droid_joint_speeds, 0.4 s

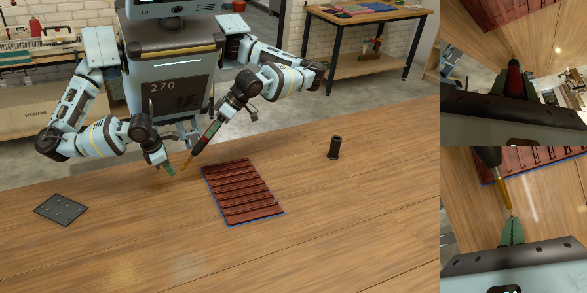R joints 67 41 -53 126 -114 86 -17, 392 -105 830, 3 40 -92, 100 -8 0, 2. L joints 104 42 -76 122 -84 64 -48, 403 33 963, -6 -61 -79, 82 -48 31, 30. Torso joints 400. Base. Camera 1350 -306 1604, -76 30 -57, 36 93 1

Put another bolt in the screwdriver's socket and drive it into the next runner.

[0.01, -0.11, -0.06, -0.05, -0.09, 0.01, 0.05, 1.00, 0.00, 0.00, 0.00, 0.00, 0.00, 0.00, 0.00, 1.00, 0.000, 0.000, 0.000, 0.000]
